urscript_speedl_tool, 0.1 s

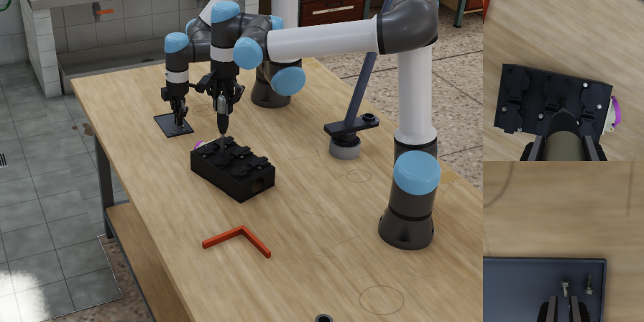R -193 1143 1977, -1 100 -1, 43 -1 -90, 10. L -36 932 1693, -2 100 -2, -81 0 59, 34. Camera 1946, 1 55 83, 100 -2 0

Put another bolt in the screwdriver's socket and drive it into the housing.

speedl(in_tool([0.000, 0.000, 0.000, 0.00, 0.00, 0.00]), a=5) # right
rq_move(225) # right
speedl(in_tool([-0.065, 0.040, -0.104, 0.00, 0.01, -0.04]), a=5) # left
rq_move(183) # left
